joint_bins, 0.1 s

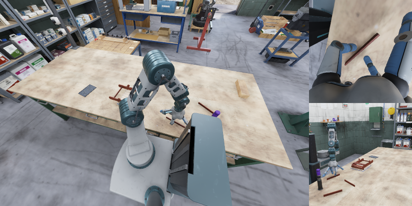R joints 59 87 24 131 0 25 -37, -98 -306 46, 0 0 -100, -32 -95 0, 36, tips 0 -28 157, 124 0 138, 0 27 158, -124 0 138. Torso joints 575. Base. Head -75 54. Camera -41 92 778, 15 -57 -81, -97 -26 0

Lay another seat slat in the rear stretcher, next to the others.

129 128 129 127 128 128 125 57 128 128 128 128 128 128 128 128 128 128 128 128 128 128 128 128 128 128
